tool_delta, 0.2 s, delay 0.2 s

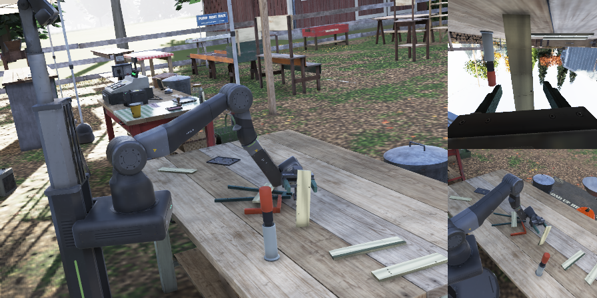R 195 616 1581, 2 1 -100, 99 11 2, 78. Base. Camera 740, -3 27 96, 99 11 0

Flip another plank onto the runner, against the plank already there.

R499500511500499500500 B500500500
